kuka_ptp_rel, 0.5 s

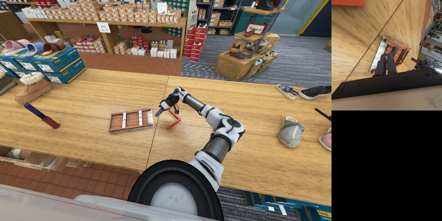R joints 43 75 -97 85 -59 74 -26, 717 148 80, -35 62 -70, -74 27 62, 6. Torso joints 678. Base. Head 9 50. Camera 246 12 705, 64 10 -77, 16 -99 0

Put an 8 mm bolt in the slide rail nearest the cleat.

PTP_REL {A1 -13.51, A2 -8.74, A3 7.65, A4 -9.58, A5 0.42, A6 -1.54, A7 -25.88}
GRIP(0.0)
